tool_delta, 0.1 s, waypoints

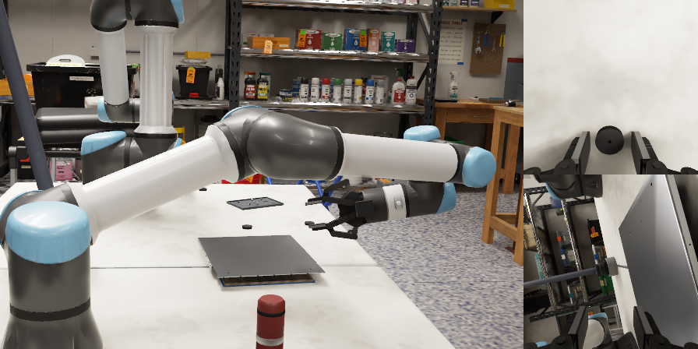R 136 365 1416, -98 19 3, 19 96 -19, 44. L -314 459 2134, 0 100 0, -5 0 100, 40. Camera 485, 1 19 98, 100 -4 0

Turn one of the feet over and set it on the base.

R480495486529521524500 L500499500500500500476
